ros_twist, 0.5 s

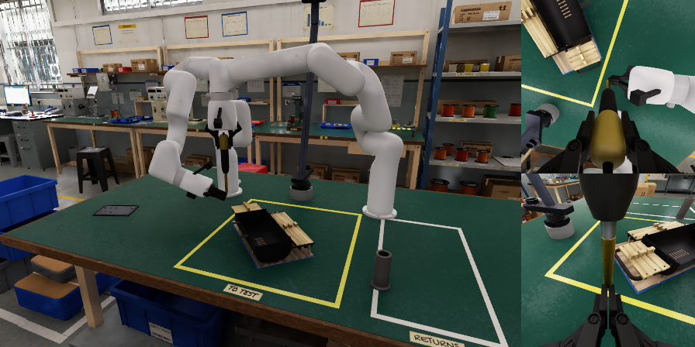R 287 -243 85, -28 86 -42, 95 31 0, 2. L 280 -217 292, 0 0 -100, 33 -95 0, 35. Camera 1280 342 530, -88 -37 -30, -38 92 -2

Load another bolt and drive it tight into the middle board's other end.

right_twist: {linear: {x: 0.000, y: 0.000, z: -0.001}, angular: {x: -0.01, y: 0.00, z: 0.00}}
right_gripper: {position: 0.017}
left_twist: {linear: {x: 0.000, y: 0.000, z: 0.000}, angular: {x: 0.00, y: 0.00, z: -0.04}}
left_gripper: {position: 0.000}
